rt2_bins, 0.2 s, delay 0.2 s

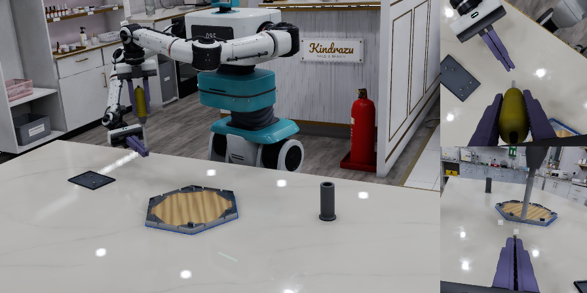R 383 -142 68, 17 96 -23, 98 -17 0, 2. L 401 -105 232, 0 0 -100, -83 55 0, 34. Base. Camera 1464 1359 721, -66 -68 -34, -70 71 -7

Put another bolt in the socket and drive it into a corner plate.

0 128 128 128 128 128 128 255 127 126 127 127 128 127 207 128 128 128
